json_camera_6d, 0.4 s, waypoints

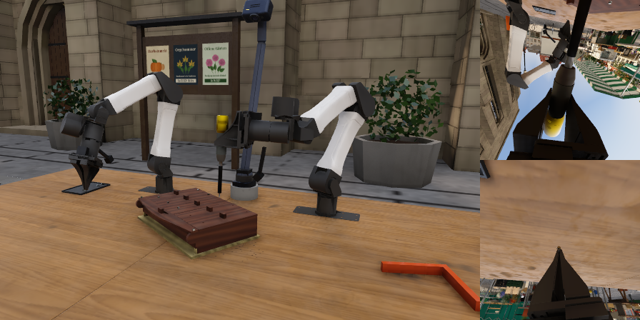R -502 86 1126, -14 97 -22, 99 14 -2, 2. L -56 -48 974, -95 -11 28, -30 14 -95, 29. Camera 368, 1 -98 -19
{"right": {"position": [-0.502, 0.086, 1.126], "rotation": [-0.011, 0.219, 0.976, 0.989, 0.143, -0.021], "gripper": 0.002}, "left": {"position": [-0.056, -0.048, 0.974], "rotation": [-0.061, 0.985, 0.161, -0.297, 0.136, -0.945], "gripper": 0.029}}

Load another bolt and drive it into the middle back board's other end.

{"right": {"position": [-0.437, 0.084, 1.071], "rotation": [0.103, 0.375, 0.921, 0.994, 0.005, -0.113], "gripper": 0.000}, "left": {"position": [-0.056, -0.048, 0.974], "rotation": [-0.061, 0.985, 0.161, -0.297, 0.136, -0.945], "gripper": 0.024}}
